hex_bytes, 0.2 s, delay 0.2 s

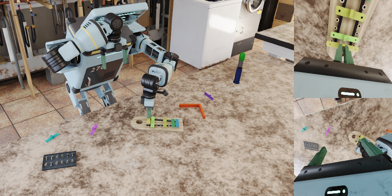R -145 570 1243, -1 100 -1, 79 1 62, 110. L 33 855 1208, 0 100 0, -5 0 -100, 7. Base. Camera 915, 1 53 85, 100 -3 0

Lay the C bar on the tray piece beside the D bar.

80080080080080080000080180080E800800800FFF800800800
